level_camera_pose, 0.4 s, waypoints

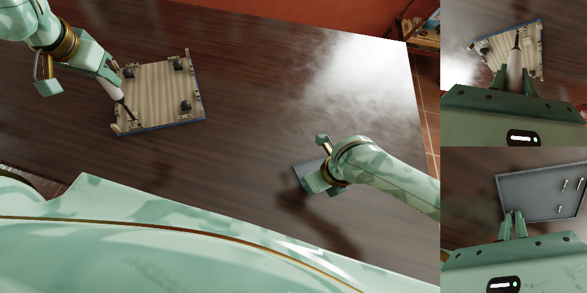R 263 545 136, 0 100 0, 93 0 38, 9. L -267 340 343, 9 95 30, -96 0 28, 30. Base. Camera 1321, 0 90 44, 100 0 0
R566636284500600500593500538009 L433585336509595530404500528030 B500500500

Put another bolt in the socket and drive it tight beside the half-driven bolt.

R566636284500600500593500538000 L433585336509595530404500529000
